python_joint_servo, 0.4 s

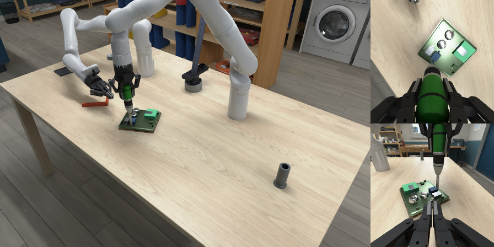R joints -57 87 -62 110 -7 36 118, 449 -160 102, 1 97 -24, 100 -1 0, 1. L joints 21 36 -27 82 17 66 60, 471 16 192, 0 -1 -100, -93 36 0, 39. Camera 1103 897 831, -60 -52 -61, -66 75 0
right.servo_j([-0.998, 1.521, -1.083, 1.921, -0.131, 0.627, 2.055])
right.gripper.move(0.001)
left.servo_j([0.367, 0.637, -0.479, 1.425, 0.302, 1.144, 1.053])
left.gripper.move(0.039)

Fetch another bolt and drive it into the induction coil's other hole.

right.gripper.move(0.000)
left.servo_j([0.366, 0.631, -0.481, 1.414, 0.298, 1.161, 1.055])
left.gripper.move(0.030)
